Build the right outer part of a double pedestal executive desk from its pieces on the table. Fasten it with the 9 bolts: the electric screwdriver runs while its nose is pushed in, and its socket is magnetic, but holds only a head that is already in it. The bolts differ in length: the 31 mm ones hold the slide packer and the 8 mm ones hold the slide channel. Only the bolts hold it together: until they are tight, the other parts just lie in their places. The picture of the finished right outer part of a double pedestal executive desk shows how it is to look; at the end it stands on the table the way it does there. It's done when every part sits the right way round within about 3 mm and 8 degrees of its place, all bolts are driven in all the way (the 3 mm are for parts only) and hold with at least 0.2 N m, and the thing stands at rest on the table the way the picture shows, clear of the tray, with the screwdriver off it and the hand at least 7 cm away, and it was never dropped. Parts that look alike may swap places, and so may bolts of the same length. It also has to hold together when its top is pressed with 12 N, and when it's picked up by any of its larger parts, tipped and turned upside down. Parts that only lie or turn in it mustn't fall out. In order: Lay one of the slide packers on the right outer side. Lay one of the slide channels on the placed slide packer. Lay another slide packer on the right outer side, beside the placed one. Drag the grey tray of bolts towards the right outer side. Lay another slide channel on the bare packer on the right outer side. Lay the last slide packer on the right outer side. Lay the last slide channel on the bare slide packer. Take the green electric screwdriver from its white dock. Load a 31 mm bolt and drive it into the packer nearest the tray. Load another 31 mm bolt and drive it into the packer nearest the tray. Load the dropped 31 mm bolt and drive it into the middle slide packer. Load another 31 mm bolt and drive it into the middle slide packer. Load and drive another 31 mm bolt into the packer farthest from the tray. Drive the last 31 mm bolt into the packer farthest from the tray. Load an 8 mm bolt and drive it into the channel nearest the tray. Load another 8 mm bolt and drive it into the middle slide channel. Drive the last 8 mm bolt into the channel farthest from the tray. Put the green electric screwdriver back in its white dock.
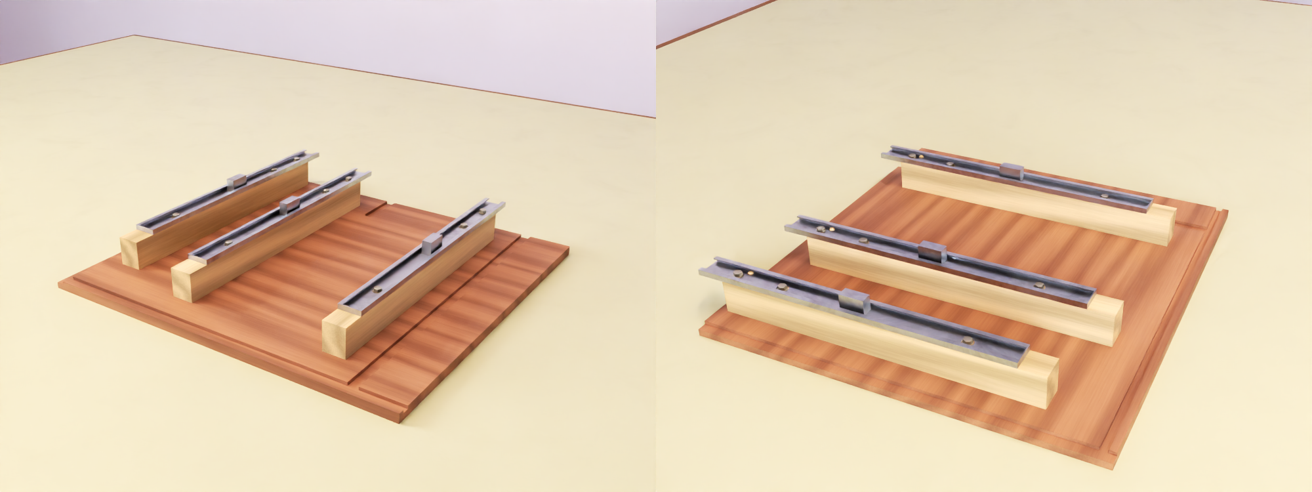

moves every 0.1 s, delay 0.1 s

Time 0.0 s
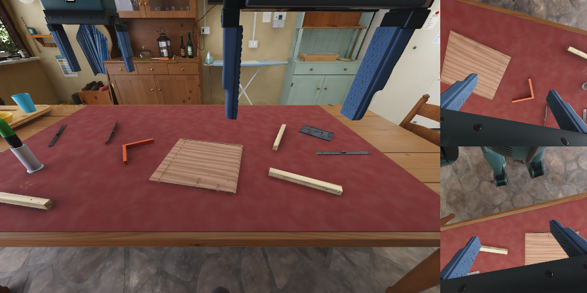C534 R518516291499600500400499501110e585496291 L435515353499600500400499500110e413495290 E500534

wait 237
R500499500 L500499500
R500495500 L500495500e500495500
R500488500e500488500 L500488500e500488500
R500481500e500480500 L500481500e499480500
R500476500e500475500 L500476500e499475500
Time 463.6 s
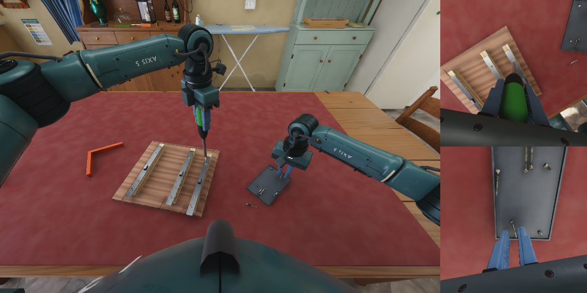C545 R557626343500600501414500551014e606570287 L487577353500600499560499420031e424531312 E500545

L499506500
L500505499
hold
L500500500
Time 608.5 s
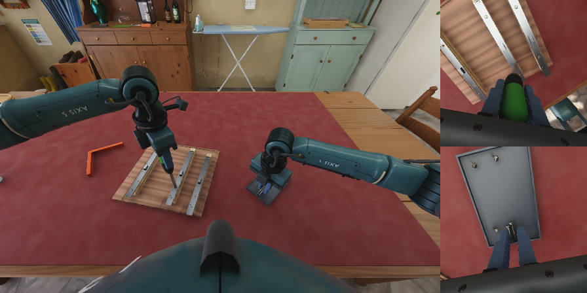C545 R536626328500600501572501430014e603566292 L463589328501600500559499420031e394544298 E500545

hold
hold
hold
hold
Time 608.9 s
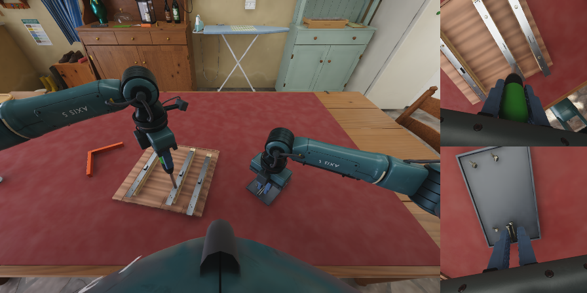C545 R536626328500600501572501430014e603566292 L463589328501600500559499420031e394544298 E500545

hold
hold
hold
L500505500
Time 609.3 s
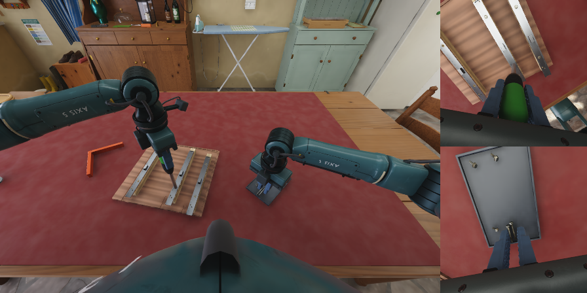C545 R536626328500600501572501430014e603566292 L463589328501600500559499420031e394544298 E500545

hold
L499506500
R501501502500500500503
R505504506 L500505500
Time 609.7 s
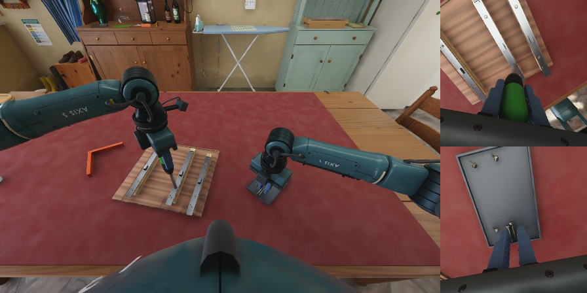C545 R537626329500600501572501430017e603566292 L463589328501600500559499420031e394544298 E500545

R509506509500500500494 L500505500
R509505509
R505503507 L500506500
hold
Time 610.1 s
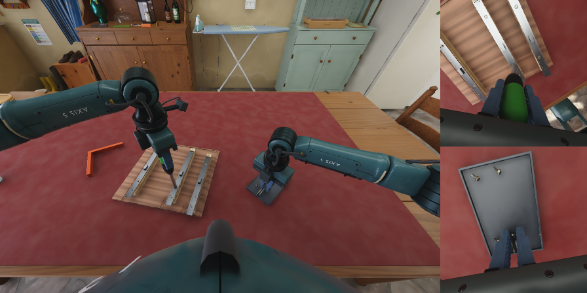C545 R540628332500600501572501430011e603566291 L463589328501600500559499420031e394544298 E500545

R501501501
hold
R500500500
hold
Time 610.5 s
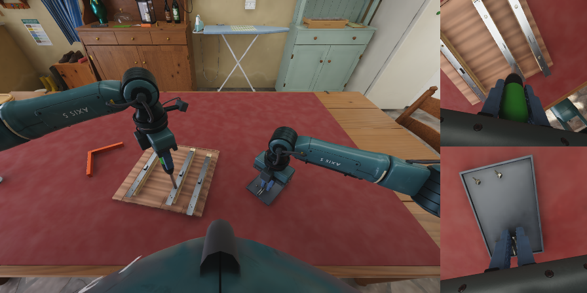C545 R540628332500600501572501430011e604566291 L463589328501600500559499420031e394544298 E500545

hold
hold
hold
hold
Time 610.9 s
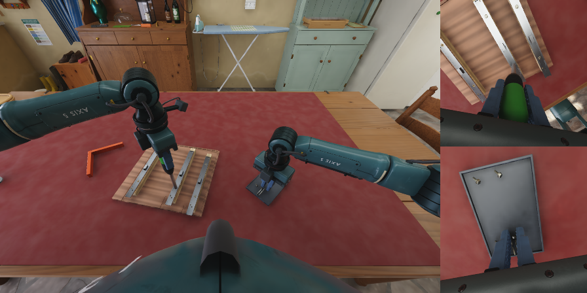C545 R540628332500600501572501430011e604566291 L463590328501600500560499420031e394544298 E500545

hold
L500506500
hold
R500501501
R500502502
R500502501500500499500
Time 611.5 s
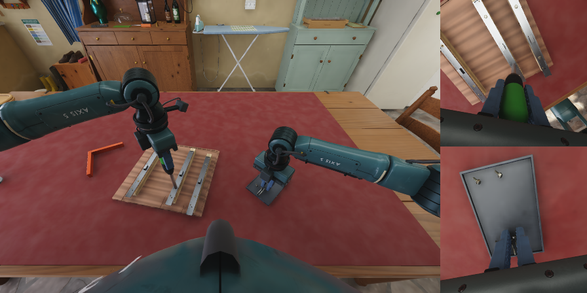C545 R540628332500600501572501430011e603566292 L463590328501600500559499420031e394544298 E500545

hold
hold
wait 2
R500502501500500501500
R500505501
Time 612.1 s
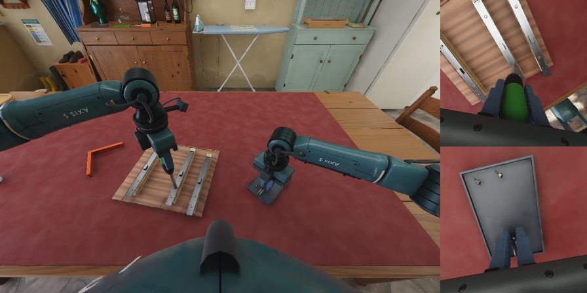C545 R540629332500600502572501430011e603566292 L463590328501600500559499420031e394544298 E500545

hold
hold
R499500501500500500497
hold
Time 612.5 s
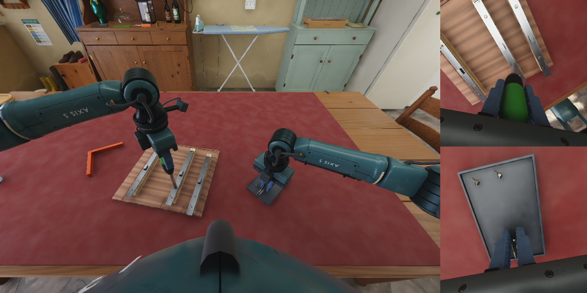C545 R540630332500600501572501430011e603567291 L463590328501600500559499420031e394544298 E500545

R500501501
hold
hold
R503501499
R505501498
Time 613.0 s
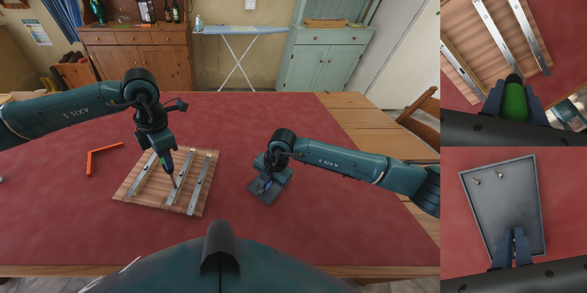C545 R541630332500600501572501430007e604567291 L463590328501600500559499420031e394544298 E500545

R506501498
R505500498
R505500497
R505501497500500500503
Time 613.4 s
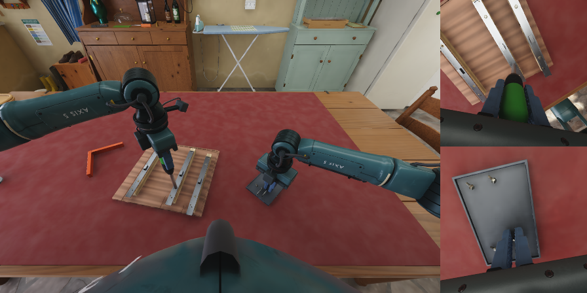C545 R543630331500600502572501430007e606566289 L463590328501600500559499420031e394544298 E500545

R504501499
R501500500
R500498500
R499495500
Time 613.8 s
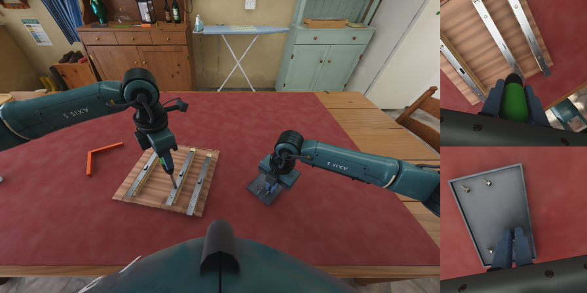C545 R544629331500600502572501430007e607566289 L463590328501600500559499420031e394544298 E500545

R493496494
R487498487e497499503
R489500489
hold
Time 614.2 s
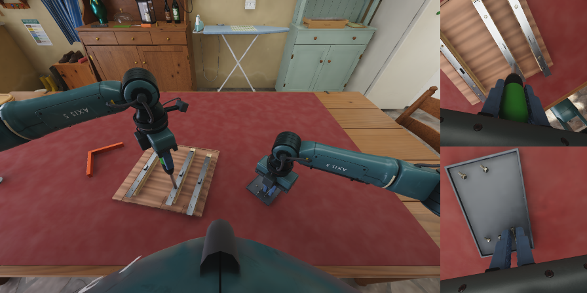C545 R540628327500600502572501430010e606566290 L463590328501600500559499420031e394544298 E500545

hold
hold
hold
hold
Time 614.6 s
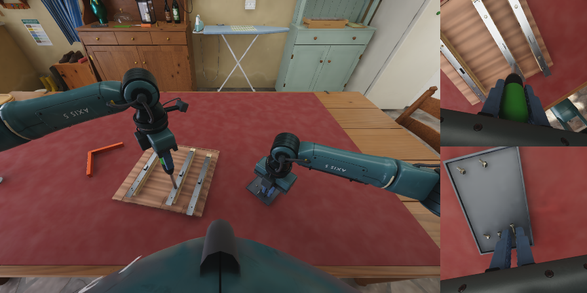C545 R540628327500600502572501430010e606566290 L463590328501600500559499420031e394544298 E500545

hold
hold
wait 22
R500502500
R500506500
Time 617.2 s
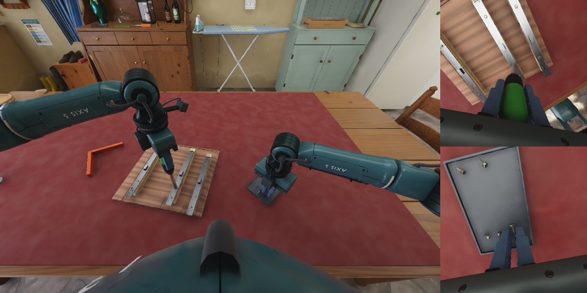C545 R540628327500600502572501430010e606566290 L463590328501600500559499420031e394544298 E500545

R500507500
hold
hold
hold
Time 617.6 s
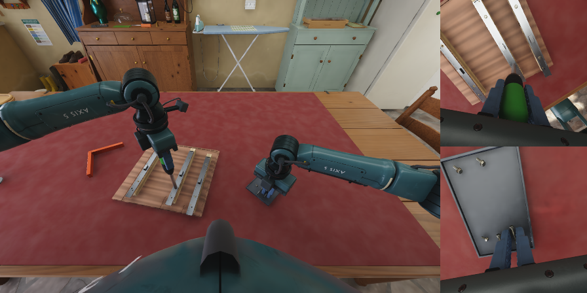C545 R540630327500600502572501430010e606567289 L463590328501600500559499419031e394544298 E500545

hold
hold
R500502500
R500503500
R500503500
R500504500500500500490
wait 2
R498503502
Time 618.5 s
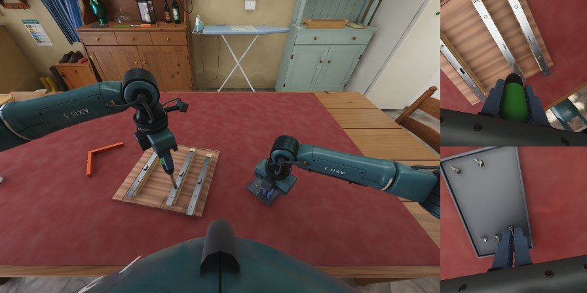C545 R540630326500600502572501430002e606567290 L463590328501600500559500420031e394544298 E500545

hold
R499502501
hold
hold
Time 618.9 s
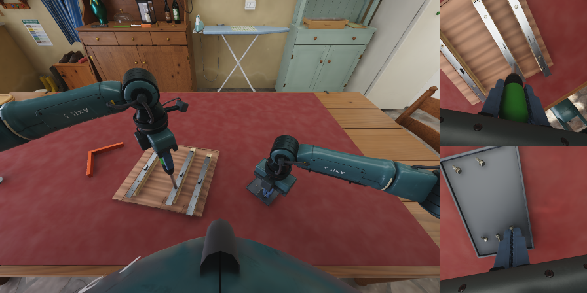C545 R540630326500600502572501430002e606567289 L463590328501600500559499420031e394544298 E500545

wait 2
L499503500
L499500500
L500498500
L500497500
L500496500
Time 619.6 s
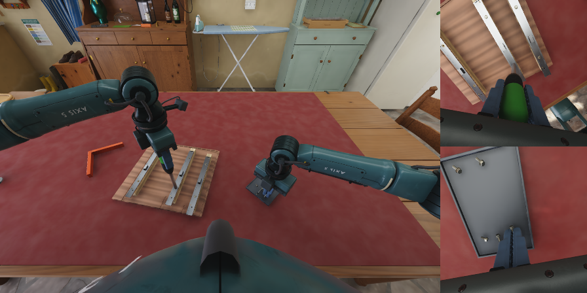C545 R540630326500600502572501430002e606567289 L463589328501600500559499420031e394544298 E500545

R500502500500500500500 L500494500
L500494500
hold
hold
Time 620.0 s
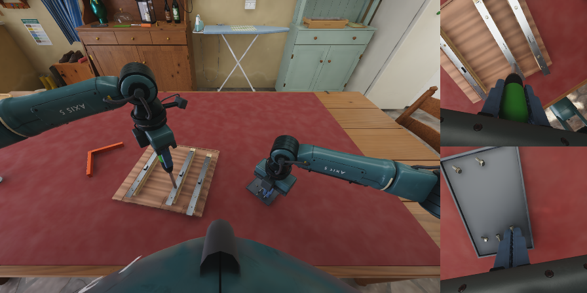C545 R540630326500600501572501430002e606567289 L463587328501600500559499420031e394543298 E500545

L500499500
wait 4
Re498511496 Le502509500
hold
hold
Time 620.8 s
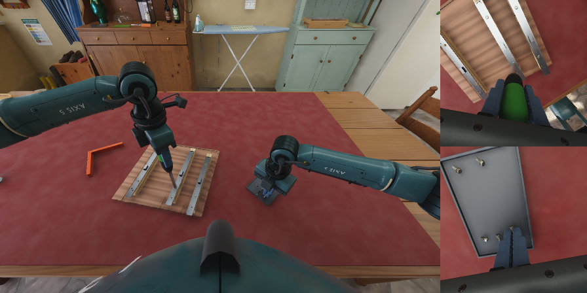C545 R540630326500600501572501430002e605569288 L463587328501600500559499420031e395545298 E500545

hold
hold
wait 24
R500499500 L500496500
R499496500500499501500 L500493500
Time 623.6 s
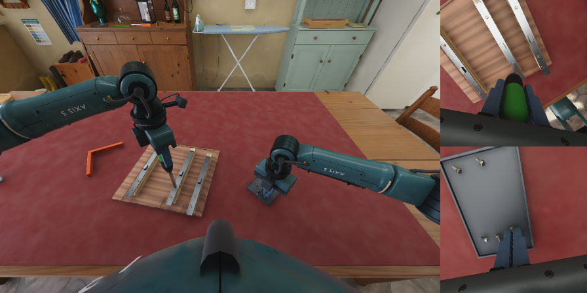C545 R540630326500600501572501430002e605569288 L463586328501600500559499420031e395545298 E500545

R498489501500497502500 L500491500
R498485500501493504500 L500491500
R496483500502488508500 L500492500
R494483500502483511500 L501493500
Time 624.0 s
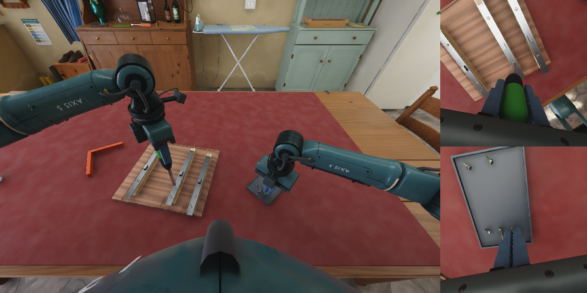C545 R539624326493600503579507439002e608566287 L463583328501600500559499420031e395544298 E500545

R493485500503478514500
R492488500505476516500
R490489499506476516500
R489488499508476516500
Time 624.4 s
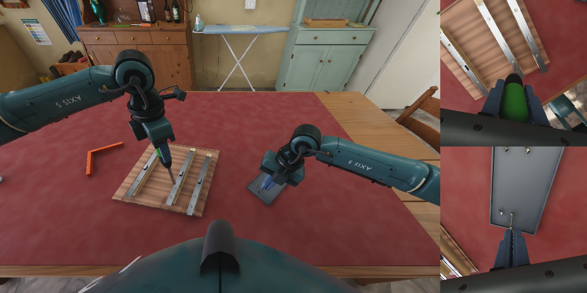C545 R535618326470595503591529470002e613565282 L463582328501600500559499420031e395543298 E500545

R489488500510476516500
R489490499511477516500 L500497500500499500500
R487490499512478516500 L502492500500496500500
R486491499513478516500 L506485500500494500500e504487504
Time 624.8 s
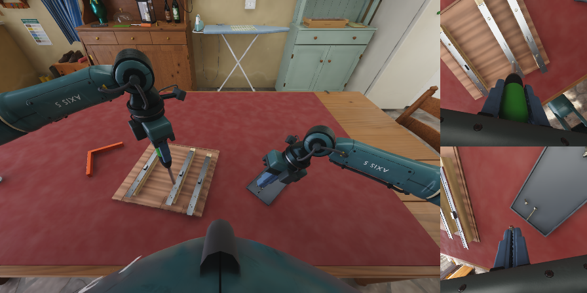C545 R530613326447585503585552509002e617565277 L463581328501600500562499421031e395543299 E500545

R486492500515479516500 L511477499500490501500e508477507
R486492500517481516500e503507492 L516470499500487501500e512470509
R486493499518482516500 L523467498500484500500e518468511
R486493499518482516500 L529467497500482500500e524467511
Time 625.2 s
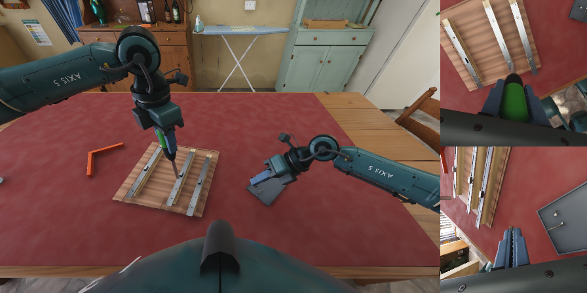C545 R523610325428569503562563547002e618568273 L470569327500600500576500434031e401531302 E500545

R486492500520484516500 L535471497500482500500e529466511
R485495499521485516500 L539478497500482500500
R485495499522486516500 L541482497500482500500
R485495499522488516500 L541487496501483500500
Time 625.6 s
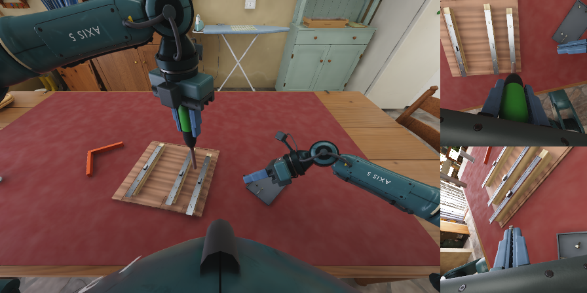C545 R517607325413549502533555577002e616575269 L487558326500600500591500458031e416519308 E500545

R486495499523489516500 L540490496501484500500
R486496499524490515500 L538493497500485500500
R486496499524492515500 L532499498500488500500
R487495499524494516500 L524503498500491500500
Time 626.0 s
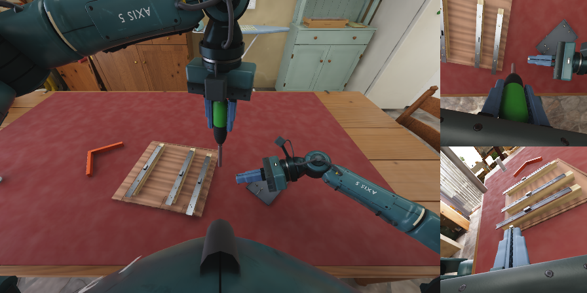C545 R510605325404527502510528595002e610585265 L504556325499600500598501479031e431515311 E500545

R489495499521496514500 L514507499500494499500
R491496499518497511500 L506509499
R493497499513498508500 L501508500
R496498499507499505500 L500505500
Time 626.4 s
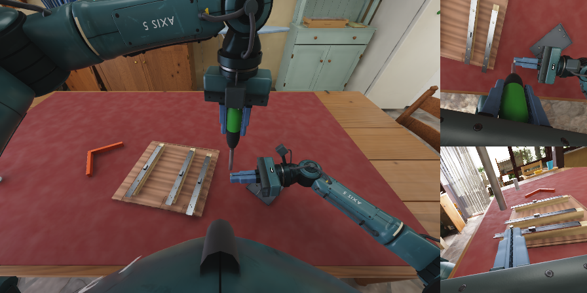C545 R506603324400509501502503600002e604594262 L508559324500600500599500485031e434516311 E500545

R499499500503500502500 L500502500
R500500500501500500500
hold
hold
hold
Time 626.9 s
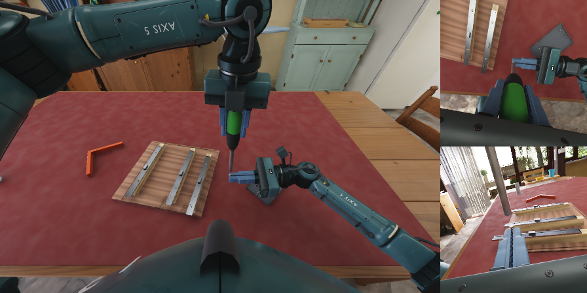C545 R506603324400507502502500600002e603594261 L508560324500600500599500484031e434517311 E500545

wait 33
L500502500
L499507499
L499510499
L499508500
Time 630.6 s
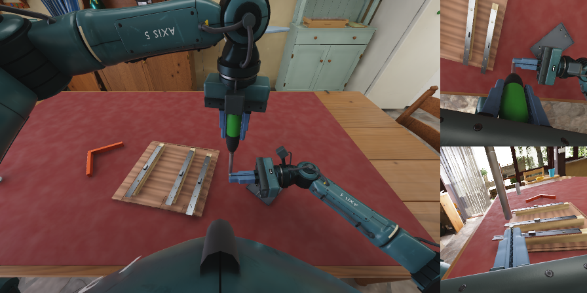C545 R506603324400507502502500600002e603594261 L507563324500600500599500484031e434518312 E500545

L500504500
hold
hold
hold
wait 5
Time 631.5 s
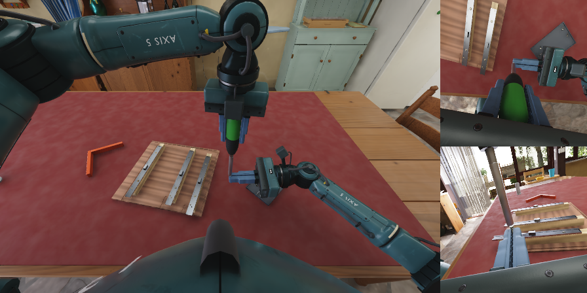C545 R506603324400507502502500600002e603594261 L507564324500600500599500484031e434519312 E500545

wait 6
L500500500
L500501500
L500501500
L500501500
L500502500
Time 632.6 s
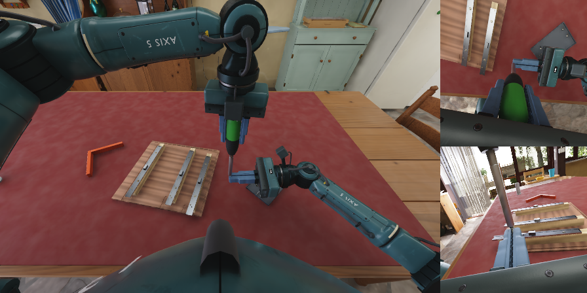C545 R506603324400507502502500600002e603594261 L507565324500600500599500484031e434519312 E500545

hold
L500501500500502500500
L500501499500507500500
L500501499500511500500
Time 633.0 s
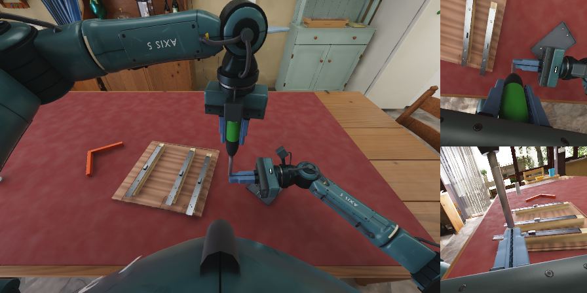C545 R506603324400508502502500600002e603594261 L507565324500600500598500480031e434520312 E500545

L500501500500513500500
L500500500500513500500
L501500500500512500500
L501500500500512500500
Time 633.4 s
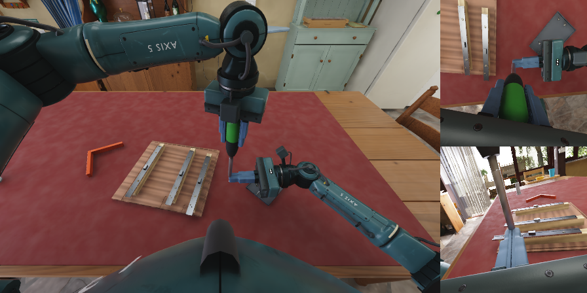C545 R506603324400507501501500600001e603594261 L507566324500600500592500461031e434521312 E500545

L501501500500513500500
L500501500500513500500
L500500500500512500500
L500500500500512500500
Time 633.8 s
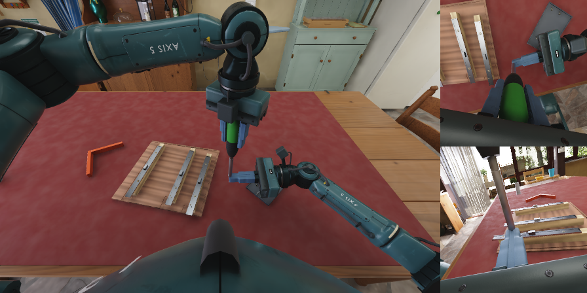C545 R506603324400508502502500600000e603594261 L508566324500600500583501444031e434521313 E500545

L500501500500512500500
L500501500500512500500
L500501500500512499500
L500501499500513500500
